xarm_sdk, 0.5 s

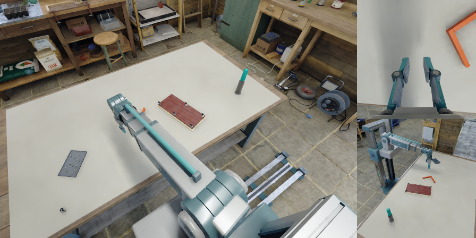R 641 78 96, 10 1 -99, 18 -98 1, 28. Base. Camera 18 130 902, 51 -33 -79, -54 -84 0
arm.set_servo_cartesian([640.5, 78.4, 95.8, 179.6, -5.8, 10.5])
arm.set_gripper_position(246)
base.move(0.0, 0.0, 0.0)

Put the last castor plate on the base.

arm.set_servo_cartesian([582.0, 207.1, 92.8, 179.8, -3.8, 6.8])
